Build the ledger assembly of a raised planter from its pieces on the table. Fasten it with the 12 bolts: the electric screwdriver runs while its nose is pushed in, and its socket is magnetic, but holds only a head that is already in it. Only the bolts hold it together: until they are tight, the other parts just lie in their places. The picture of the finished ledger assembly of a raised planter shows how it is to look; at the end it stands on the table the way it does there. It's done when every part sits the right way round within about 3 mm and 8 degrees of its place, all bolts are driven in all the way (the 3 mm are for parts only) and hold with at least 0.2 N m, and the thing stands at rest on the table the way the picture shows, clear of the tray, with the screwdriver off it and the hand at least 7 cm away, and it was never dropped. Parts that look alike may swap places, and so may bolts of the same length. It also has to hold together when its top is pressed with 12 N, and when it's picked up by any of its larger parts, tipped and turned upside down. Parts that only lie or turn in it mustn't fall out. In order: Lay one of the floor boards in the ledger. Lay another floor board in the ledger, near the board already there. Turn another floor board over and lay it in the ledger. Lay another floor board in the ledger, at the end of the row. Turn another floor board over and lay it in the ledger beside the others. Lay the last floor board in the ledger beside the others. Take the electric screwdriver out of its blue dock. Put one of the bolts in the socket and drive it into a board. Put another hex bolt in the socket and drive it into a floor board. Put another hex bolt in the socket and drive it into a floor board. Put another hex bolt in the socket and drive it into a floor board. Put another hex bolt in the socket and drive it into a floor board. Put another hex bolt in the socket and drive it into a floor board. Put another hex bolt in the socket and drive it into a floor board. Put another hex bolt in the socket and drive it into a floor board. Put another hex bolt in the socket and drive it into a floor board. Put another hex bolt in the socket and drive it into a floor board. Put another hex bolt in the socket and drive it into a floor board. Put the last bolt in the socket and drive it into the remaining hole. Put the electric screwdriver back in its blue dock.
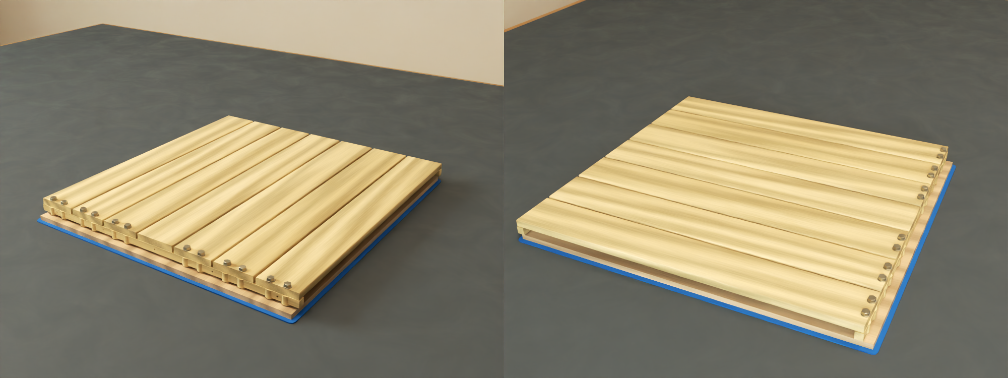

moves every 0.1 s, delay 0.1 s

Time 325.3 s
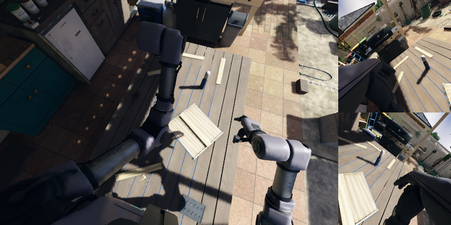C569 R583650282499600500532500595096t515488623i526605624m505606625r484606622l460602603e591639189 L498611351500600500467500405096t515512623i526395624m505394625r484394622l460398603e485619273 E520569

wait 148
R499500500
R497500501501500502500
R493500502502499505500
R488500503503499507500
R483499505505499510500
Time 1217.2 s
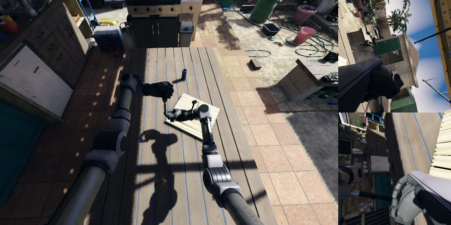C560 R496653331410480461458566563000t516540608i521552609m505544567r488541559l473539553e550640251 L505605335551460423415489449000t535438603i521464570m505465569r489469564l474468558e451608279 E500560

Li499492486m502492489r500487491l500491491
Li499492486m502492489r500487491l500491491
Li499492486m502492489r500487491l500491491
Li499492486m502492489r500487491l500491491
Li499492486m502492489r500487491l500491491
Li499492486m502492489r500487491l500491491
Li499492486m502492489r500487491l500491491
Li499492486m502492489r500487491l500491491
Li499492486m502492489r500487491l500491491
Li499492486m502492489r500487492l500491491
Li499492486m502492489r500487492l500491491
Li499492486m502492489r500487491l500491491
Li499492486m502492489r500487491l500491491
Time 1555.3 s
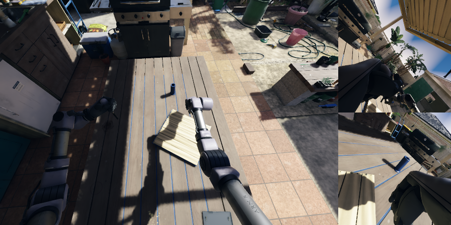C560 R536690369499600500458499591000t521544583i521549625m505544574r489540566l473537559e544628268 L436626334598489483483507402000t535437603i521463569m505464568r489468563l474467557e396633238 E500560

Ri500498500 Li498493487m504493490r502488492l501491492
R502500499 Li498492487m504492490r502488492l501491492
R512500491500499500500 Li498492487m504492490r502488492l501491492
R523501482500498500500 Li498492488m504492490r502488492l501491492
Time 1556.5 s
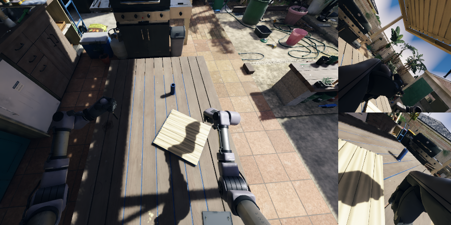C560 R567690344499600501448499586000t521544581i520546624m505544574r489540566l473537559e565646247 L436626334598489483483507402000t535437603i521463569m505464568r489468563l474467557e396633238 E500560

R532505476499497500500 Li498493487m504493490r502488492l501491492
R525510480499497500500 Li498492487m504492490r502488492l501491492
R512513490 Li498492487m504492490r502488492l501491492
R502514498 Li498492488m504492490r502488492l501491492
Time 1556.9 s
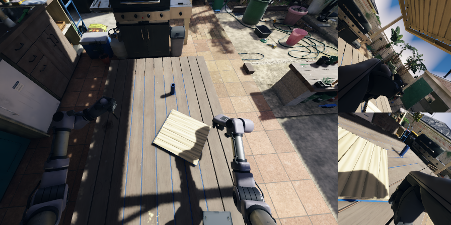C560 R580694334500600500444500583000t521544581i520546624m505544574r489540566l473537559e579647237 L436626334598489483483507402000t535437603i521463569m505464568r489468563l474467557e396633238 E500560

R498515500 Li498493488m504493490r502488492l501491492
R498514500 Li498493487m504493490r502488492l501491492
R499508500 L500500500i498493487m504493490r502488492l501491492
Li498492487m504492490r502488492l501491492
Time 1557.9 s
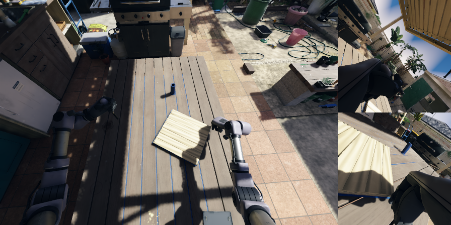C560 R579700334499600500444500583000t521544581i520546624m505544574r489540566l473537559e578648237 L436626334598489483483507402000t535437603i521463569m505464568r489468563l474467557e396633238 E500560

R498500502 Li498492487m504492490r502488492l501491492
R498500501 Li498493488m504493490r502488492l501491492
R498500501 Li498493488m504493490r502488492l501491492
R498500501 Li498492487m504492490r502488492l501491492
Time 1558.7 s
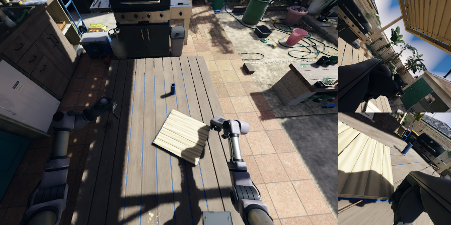C560 R577700335500600500444500583000t521544581i520545624m505544574r489540566l473537559e576648238 L436626334598489483483507402000t535437603i521463569m505464568r489468563l474467557e396633238 E500560

R497499501 Li498492488m504492490r502488493l501491492
R497500502 Li498492487m504492490r502488493l501491492
Li498493487m504492490r502488492l501491492
Li498493487m504493490r502488492l501491492
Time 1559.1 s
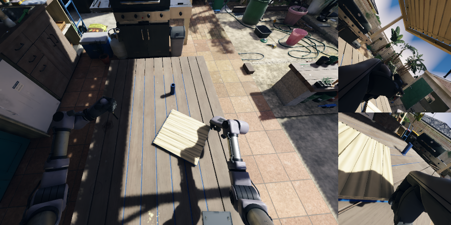C560 R577700335500600499444500583000t521543581i520543623m505544574r489540566l473537559e575648238 L436626334598489483483507402000t535437603i521463569m505464568r489468563l474467557e396633238 E500560

R498500501 Li498493487m504493490r502488492l501491492
Li498492487m504493490r502488492l501491492
R498500502i500504502 Li498492487m504492490r502488492l501491492
Li498492487m504492490r502488492l501491492
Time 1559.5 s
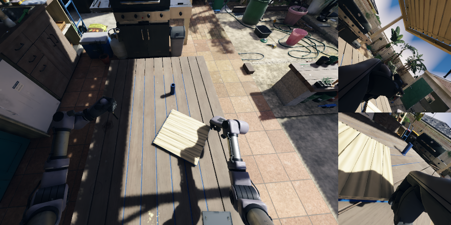C560 R577700335500600499444500583000t521543581i520543623m505544574r489540566l473537559e575648238 L436626334598489483483507402000t535437603i521463569m505464568r489468563l474467557e396633238 E500560

R498500502i500506502 Li498493487m504492490r502488492l501491492
R499500502i501507503 Li498493487m504493490r502488492l501491492
R499500502 Li498492487m504493490r502488492l501491492
R498500503i501508503 Li498492487m504492490r502488492l501491492
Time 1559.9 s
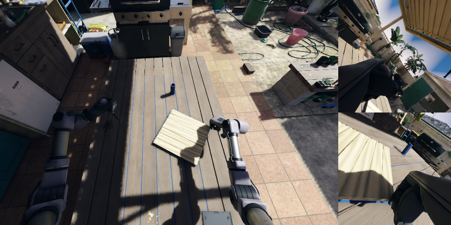C560 R577700336500600499444500583000t521544581i520542623m505544574r489540566l473537559e575648239 L436626334598489483483507402000t535437603i521463569m505464568r489468563l474467557e396633238 E500560

R498501503i501510504 Li498492488m504492490r502488492l501491492
R499501502 Li498492488m504492490r502488492l501491492
R499501502 Li498493487m504493490r502488492l501491492
Ri501511504 Li498493487m504493490r502488492l501491492
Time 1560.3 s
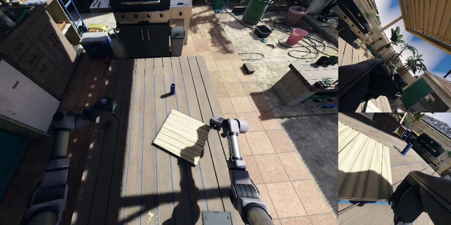C560 R577699336500600500444500583000t521544581i520542622m505544574r489540566l473537559e575647239 L436626334598489483483507402000t535437603i521463569m505464568r489468563l474467557e396633238 E500560

R498501502i501512504 Li498493487m504493490r502488492l501491492
R498501502 Li498492487m504492490r502488492l501491492
R498501503i501513505 Li498492487m504492490r502488492l501491492
Ri501513505 Li498492487m504492490r502488492l501491492
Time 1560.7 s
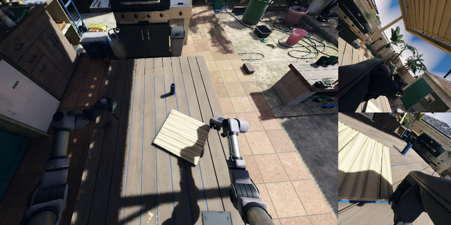C560 R577699337500600499444500583000t521544581i520543622m505544574r489540566l473537559e575647240 L436626334598489483483507402000t535437603i521463569m505464568r489468563l474467557e396633238 E500560

R498501502i501514505 Li498493487m504493490r502488492l501491492
Li498493487m504493490r502488492l501491492
Ri501514504 Li498492487m504492490r502488492l501491492
Ri501516504 Li498492487m504492490r502488492l501491492
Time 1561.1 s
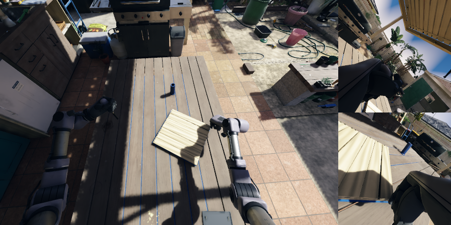C560 R577699337500600499444501583000t521544581i520544623m505544574r489540566l473537559e575647240 L436626334598489483483507402000t535437603i521463569m505464568r489468563l474467557e396633238 E500560

Ri501517504 Li498492488m504492490r502488492l501491492
Ri501516504 Li498493488m504493490r502488492l501491492
R496500502 Li498493487m504493490r502488492l501491492
R498495501i501517504 Li498493487m504492490r502488492l501491492
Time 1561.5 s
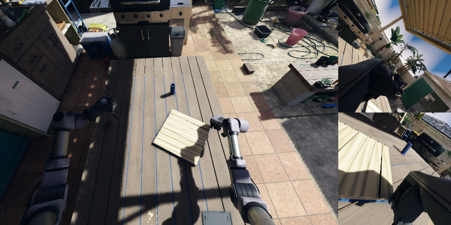C560 R577699337500600499444501583000t521544581i520545624m505544574r489540566l473537559e575647240 L436626334598489483483507402000t535437603i521463569m505464568r489468563l474467557e396633238 E500560

R501488499 Li498492487m504492490r502488492l501491491
R501477499i501516504 Li498492487m504492490r502488492l501491491
R501470498i500502501 Li498492488m504493490r502488492l501491492
R501479499i499493498 Li498492488m504493490r502488492l501491492
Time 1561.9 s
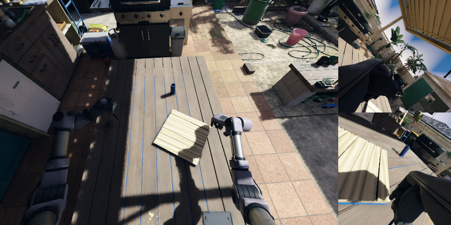C560 R578692336500600500444500583000t521544581i521558628m505544574r489540566l473537559e577647239 L436626334598489483483507402000t535437603i521463569m505464568r489468563l474467557e396633238 E500560

Li498492487m504492490r502488493l501491492
Ri499493498 Li498493487m504492490r502488492l501491492
Ri500496499 Li498493487m504492490r502488492l501491492
Li498493487m504493490r502488492l501491492
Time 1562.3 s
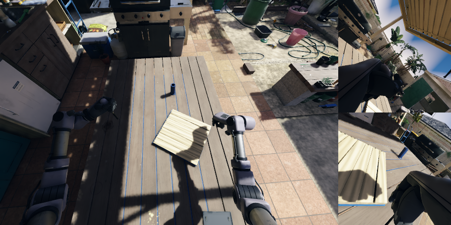C560 R578688336500600500444500583000t521544581i521549625m505544574r489540566l473537559e578647239 L436626334598489483483507402000t535437603i521463569m505464568r489468563l474467557e396633238 E500560

R500500500 Li498492487m504493490r502488492l501491492
Li498492487m504492490r502488492l501491492
Li498492488m504492490r502488492l501491492
Li498492488m504492490r502488492l501491492
Li498493487m504493490r502488492l501491492
Li498493487m504493490r502488492l501491492
Li498493487m504492490r502488492l501491492
Li498492487m504492490r502488493l501491492
Li498492487m504492490r502488493l501491492
Li498492487m504493490r502488492l501491492
Li498493487m504493490r502488492l501491492
Li498493487m504493490r502488492l501491492
Li498492487m504492490r502488492l501491492
Li498492487m504492490r502488492l501491492
Li498492487m504492490r502488492l501491492
Li498493488m504493490r502488492l501491492
Li498493488m504493490r502488492l501491492
Li498492487m504492490r502488492l501491492
Li498492487m504492490r502488492l501491492
Li498492487m504492490r502488492l501491492
Li498493487m504493490r502488492l501491492
Li498493487m504493490r502488492l501491492
Li498492487m504492490r502488492l501491492
Li498492487m504492490r502488492l501491492
Li498492488m504492490r502488492l501491492
Li498492488m504493490r502488492l501491492
Li498493487m504493490r502488492l501491492
Li498493487m504492490r502488492l501491492
Li498493487m504492490r502488492l501491492
Li498492487m504492490r502488492l501491492
Li498492487m504493490r502488492l501491492
Li498492487m504493490r502488492l501491492
Li498493487m504492490r502488492l501491492
Li498493487m504492490r502488492l501491492
Li498492487m504492490r502488492l501491492
Li498492487m504493490r502488492l501491492
Li498492488m504493490r502488492l501491492
Li498492488m504492490r502488492l501491492
Li498493487m504492490r502488492l501491492
Li498493487m504492490r502488492l501491492
Li498493487m504493490r502488492l501491492
Li498492487m504493490r502488492l501491492
Li498492487m504492490r502488493l501491492
Li498492487m504492490r502488493l501491492
Li498493487m504492490r502488492l501491492
Li498493487m504493490r502488492l501491491
Li498493487m504493490r502488492l501491491
Li498492487m504492490r502488492l501491492
Li498492488m504492490r502488492l501491492
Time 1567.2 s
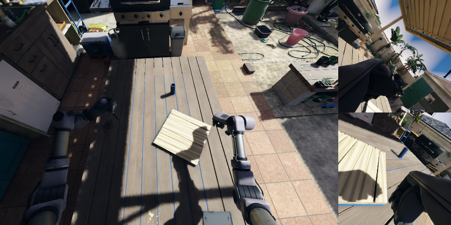C560 R578688336500600500444500583000t521544581i520547625m505544574r489540566l473537559e578647239 L436626334598489483483507402000t535437603i521463569m505464568r489468563l474467557e396633238 E500560

Li498492488m504492490r502488492l501491492
R500500499 Li498492488m504493490r502488492l501491492
R496503489 Li498493487m504493490r502488492l501491492
R492507478501500501500 Li498493487m504492490r502488492l501491492
R490513475 Li498493487m504492490r502488492l501491492
R491517478 Li498492487m504492490r502488492l501491492
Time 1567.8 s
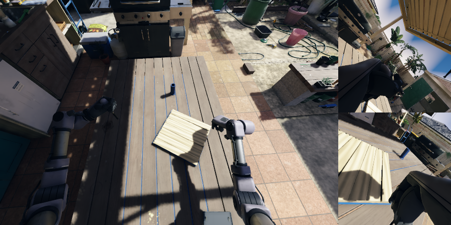C560 R576691330499600501444499583000t521544581i520547625m505544574r489540566l473537559e578649233 L436626334598489483483507402000t535437603i521463569m505464568r489468563l474467557e396633238 E500560

R494517488 Li498492487m504493490r502488492l501491492
R497515497 Li498492487m504493490r502488492l501491492
R499513501 Li498492488m504492490r502488492l501491492
R499512502 Li498492488m504492490r502488493l501491492
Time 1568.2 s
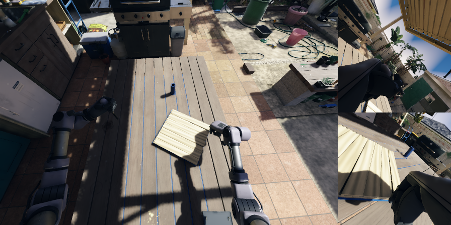C560 R574698325499600500444499583000t521544581i520547625m505544574r489540566l473537559e576651227 L436626334598489483483507402000t535437603i521463569m505464568r489468563l474467557e396633238 E500560

R500508501 Li498493487m504492490r502488493l501491492
Li498493487m504493490r502488492l501491492
Li498493487m504493490r502488492l501491492
Li498492487m504493490r502488492l501491492
Li498492487m504492490r502488492l501491492
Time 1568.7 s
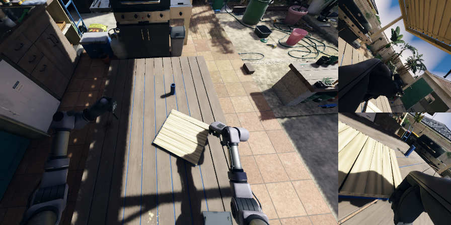C560 R574700326499600500444499583000t521544581i520547625m505544574r489540566l473537559e576651227 L436626334598489483483507402000t535437603i521463569m505464568r489468563l474467557e396633238 E500560

R499500500 Li498492487m504492490r502488492l501491492
Li498493487m504492490r502488492l501491492
R498500501 Li498493487m504493490r502488492l501491492
R498500501 Li498492487m504493490r502488492l501491492
R498500501 Li498492487m504492490r502488492l501491492
R498500501 Li498492487m504492490r502488492l501491492
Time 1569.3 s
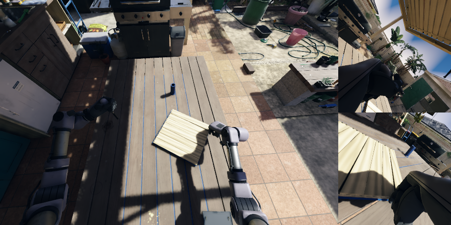C560 R573700326499600500444499583000t521544581i520547624m505544574r489540566l473537559e575651228 L436626334598489483483507402000t535437603i521463569m505464568r489468563l474467557e396633238 E500560

Li498492487m504492490r502488492l501491492
R498499501 Li498492487m504493490r502488492l501491492
Li498492487m504493490r502488492l501491492
Li498492487m504492490r502488492l501491492
R498500501i500503501 Li498492488m504492490r502488492l501491492
Ri500504501 Li498492488m504492490r502488492l501491492
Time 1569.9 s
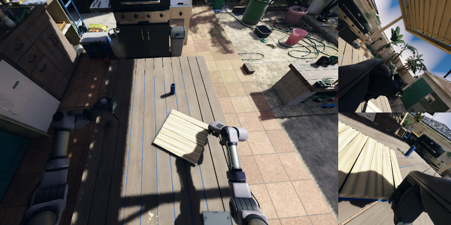C560 R573700326499600500444499583000t521544581i520545624m505544574r489540566l473537559e574652228 L436626334598489483483507402000t535437603i521463569m505464568r489468563l474467557e396633238 E500560

Li498493487m504493490r502488492l501491492
R498499502 Li498493487m504493490r502488492l501491492
Li498493487m504492490r502488492l501491492
Li498492487m504492490r502488492l501491492
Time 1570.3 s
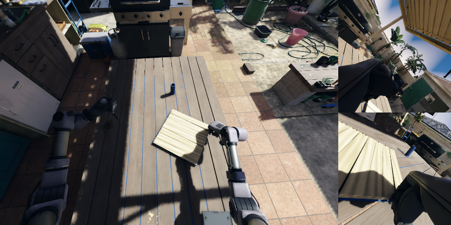C560 R572700326499600500444499583000t521544581i520544623m505544574r489540566l473537559e574652228 L436626334598489483483507402000t535437603i521463569m505464568r489468563l474467557e396633238 E500560

R498499501 Li498492487m504492490r502488492l501491492
R498499502 Li498492487m504493490r502488492l501491492
Li498493487m504493490r502488492l501491492
R498499503 Li498492487m504492490r502488492l501491492
Ri501506502 Li498492487m504492490r502488493l501491492
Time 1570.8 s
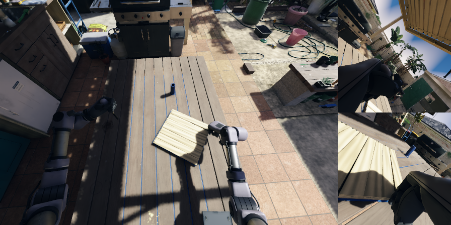C560 R572700326499600500444499583000t521543580i520544623m505544574r489540566l473537559e574651228 L436626334598489483483507402000t535437603i521463569m505464568r489468563l474467557e396633238 E500560

R499499503i501507503 Li498492487m504492490r502488493l501491492
R499499503 Li498493487m504493490r502488492l501491492
R498499504i501509503 Li498493487m504493490r502488492l501491492
Ri501510503 Li498492487m504493490r502488492l501491492
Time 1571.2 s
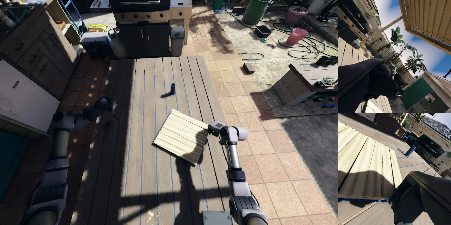C560 R572700327499600500444499583000t521544581i520543623m505544574r489540566l473537559e574651229 L436626334598489483483507402000t535437603i521463569m505464568r489468563l474467557e396633238 E500560

R499500503i501512504 Li498492487m504492490r502488492l501491492
Ri501513505 Li498492487m504492490r502488492l501491492
R498500503i501514505 Li498492488m504492490r502488492l501491492
Ri501514505 Li498492488m504493490r502488492l501491492
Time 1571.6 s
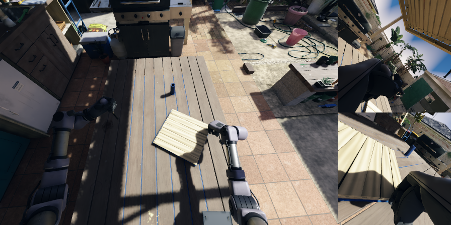C560 R573700327499600500444499583000t521544581i520544623m505544574r489540566l473537559e574651230 L436626334598489483483507402000t535437603i521463569m505464568r489468563l474467557e396633238 E500560

Ri501513504 Li498493487m504493490r502488492l501491492
Ri501512504 Li498493487m504493490r502488492l501491492
Li498493487m504492490r502488492l501491492
Ri501514505 Li498492487m504492490r502488492l501491492
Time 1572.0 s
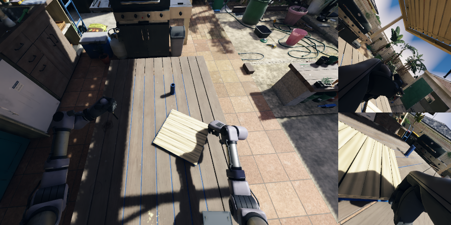C560 R573700328499600500444499583000t521544581i520544623m505544574r489540566l473537559e574651230 L436626334598489483483507402000t535437603i521463569m505464568r489468563l474467557e396633238 E500560

Li498492487m504492490r502488492l501491492
R498496501i501513504 Li498492487m504493490r502488492l501491492
R501489500 Li498493487m504493490r502488492l501491492
R502477501i501512503 Li498493487m504492490r502488492l501491492
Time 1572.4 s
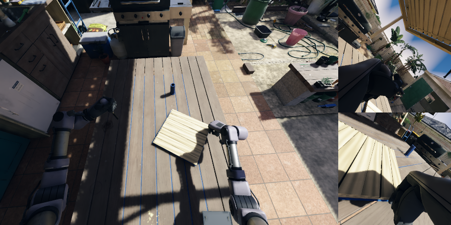C560 R573700327499600500444500583000t521544581i520546624m505544574r489540566l473537559e574651230 L436626334598489483483507402000t535437603i521463569m505464568r489468563l474467557e396633238 E500560

R502468502 Li498492487m504492490r502488492l501491492
R502476501i500498499 Li498492487m504492490r502488492l501491492
R501490501i500495498 Li498492488m504493490r502488492l501491492
Ri500495498 Li498492488m504493490r502488492l501491492
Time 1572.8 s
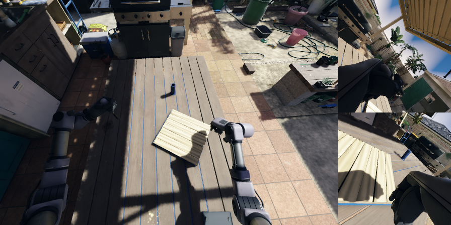C560 R574689328499600501444499583000t521544581i521550626m505544574r489540566l473537559e578650230 L436626334598489483483507402000t535437603i521463569m505464568r489468563l474467557e396633238 E500560

Li498493487m504492490r502488492l501491492
R500500500 Li498493487m504492490r502488492l501491492
Ri500502501 Li498493487m504492490r502488492l501491492
Ri500502501 Li498492487m504493490r502488492l501491492
Li498492487m504493490r502488492l501491492
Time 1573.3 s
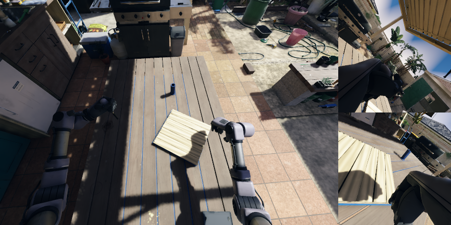C560 R574689328499600500444499583000t521544581i520546624m505544574r489540566l473537559e577650230 L436626334598489483483507402000t535437603i521463569m505464568r489468563l474467557e396633238 E500560

Li498492487m504492490r502488492l501491492
Li498492487m504492490r502488492l501491492
Li498492487m504492490r502488492l501491492
Li498492487m504493490r502488492l501491492
Li498492487m504493490r502488493l501491492
Li498492487m504492490r502488493l501491492
Li498492487m504492490r502488492l501491491
Li498493487m504493490r502488492l501491491
Li498493487m504493490r502488492l501491492
Li498492487m504492490r502488492l501491492
Li498492488m504492490r502488492l501491492
Li498492488m504492490r502488492l501491492
Li498492487m504493490r502488492l501491492
Li498493487m504493490r502488492l501491492
Li498493487m504492490r502488492l501491492
Li498492487m504492490r502488492l501491492
Li498492487m504492490r502488493l501491492
Li498492488m504492490r502488493l501491492
Li498492488m504493490r502488492l501491492
Li498493487m504493490r502488492l501491492
Li498493487m504493490r502488492l501491492
Li498493487m504492490r502488492l501491492
Li498492487m504492490r502488492l501491492
Li498492487m504492490r502488492l501491492
Li498492487m504493490r502488492l501491492
Li498493487m504493490r502488492l501491492
Li498493487m504492490r502488492l501491492
Li498492487m504492490r502488492l501491492
Li498492487m504492490r502488492l501491492
